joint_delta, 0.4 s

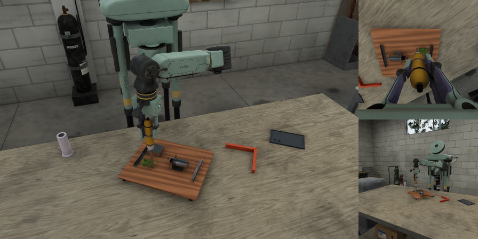R joints -43 107 74 107 67 99 -32, 657 -110 202, -2 -2 -100, -59 -80 3, 29. Torso joints 599. Base. Camera 1392 -207 779, -78 22 -58, 28 96 -1

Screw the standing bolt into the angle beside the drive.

R500499501501502498500472
